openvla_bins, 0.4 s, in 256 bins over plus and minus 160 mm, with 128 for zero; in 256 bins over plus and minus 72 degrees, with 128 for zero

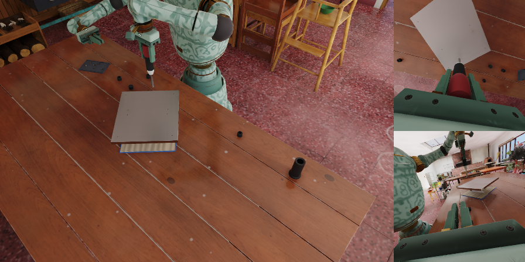R -501 -463 1498, 77 50 -41, -64 57 -51, 8. L -194 -296 1151, 0 67 74, -76 -48 43, 38. Base. Camera 972, -1 -67 -74

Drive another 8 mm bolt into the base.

128 128 128 128 128 128 20 166 183 108 128 128 128 0 128 128 128
